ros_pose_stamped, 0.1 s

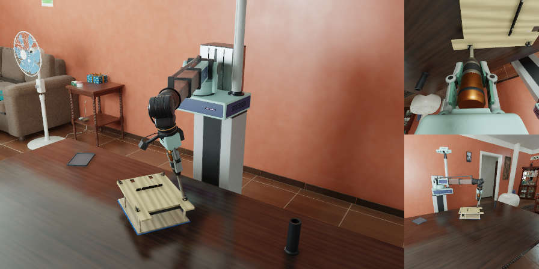R 767 389 231, -24 6 -97, -48 -88 6, 34. Base. Camera 1729 1131 792, -78 -52 -35, -56 83 3
pose: {position: {x: 0.7670, y: 0.3889, z: 0.2313}, orientation: {x: -0.961, y: 0.247, z: 0.123, w: 0.001}}
gripper: {position: 0.0341}
base: {forward: 0.0000, left: 0.0000, turn_left: 0.000}

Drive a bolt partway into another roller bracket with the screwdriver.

pose: {position: {x: 0.7659, y: 0.3888, z: 0.2279}, orientation: {x: -0.961, y: 0.247, z: 0.123, w: 0.002}}
gripper: {position: 0.0000}
